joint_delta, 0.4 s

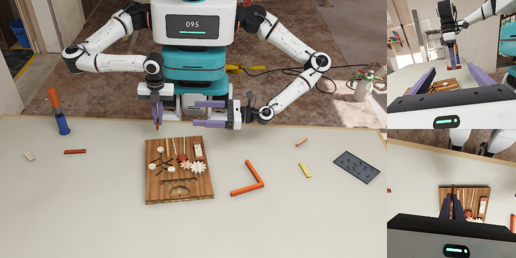R joints 76 37 -82 122 -100 96 -98, 355 -122 127, 0 -1 -100, -2 100 -1, 8. L joints 44 59 -80 107 -8 43 -121, 361 30 178, 0 -100 0, -100 0 0, 104. Torso joints 358. Base. Camera 1364 76 975, -75 -4 -66, -6 100 0

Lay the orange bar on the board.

R534330513405528530582499
